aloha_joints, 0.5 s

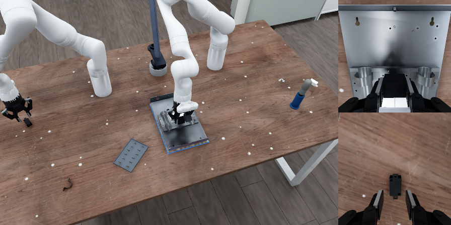R joints -45 39 44 115 -40 42 -44, 164 -716 66, 0 0 -100, -38 93 0, 37. L joints 75 51 54 95 -47 59 -5, 417 -20 73, 0 0 -100, -1 -100 0, 33. Camera 1131 -337 1096, -58 21 -78, 32 95 1
[1.314, 0.889, 0.938, 1.659, -0.821, 1.033, -0.088, 0.38, -0.785, 0.680, 0.766, 2.014, -0.706, 0.730, -0.760, 0.44]

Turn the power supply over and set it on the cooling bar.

[1.302, 0.909, 0.916, 1.668, -0.842, 1.004, -0.074, 0.00, -0.832, 0.731, 0.699, 2.039, -0.779, 0.654, -0.698, 0.44]
